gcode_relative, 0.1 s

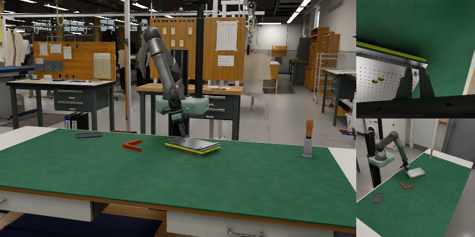R 389 148 57, 0 29 -96, -100 7 2, 11. Base. Camera 2299 567 532, -95 -23 -20, -23 97 1

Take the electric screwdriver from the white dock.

G91 G1 X0.0 Y0.0 Z1.0 A0.0 B0.0 C0.0 S10.2
